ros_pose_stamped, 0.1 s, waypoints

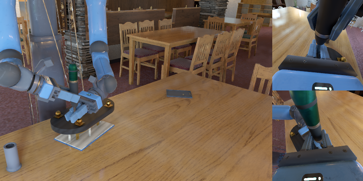R 525 -106 216, 12 87 -48, 99 -15 -1, 30. L 532 -125 140, 36 -89 -28, -93 -38 2, 14. Base. Camera 1291 -403 573, -74 55 -38, 58 81 3
right_pose: {position: {x: 0.5252, y: -0.1059, z: 0.2156}, orientation: {x: -0.653, y: -0.560, z: -0.383, w: 0.337}}
right_gripper: {position: 0.0300}
left_pose: {position: {x: 0.5317, y: -0.1250, z: 0.1397}, orientation: {x: 0.668, y: -0.442, z: 0.493, w: 0.340}}
left_gripper: {position: 0.0138}
base: {forward: 0.0000, left: 0.0000, turn_left: 0.000}

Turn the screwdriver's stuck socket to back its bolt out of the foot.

right_pose: {position: {x: 0.5275, y: -0.1037, z: 0.2155}, orientation: {x: -0.660, y: -0.561, z: -0.371, w: 0.336}}
right_gripper: {position: 0.0000}
left_pose: {position: {x: 0.5328, y: -0.1248, z: 0.1396}, orientation: {x: 0.676, y: -0.428, z: 0.490, w: 0.346}}
left_gripper: {position: 0.0000}
base: {forward: 0.0000, left: -0.0001, turn_left: -0.001}
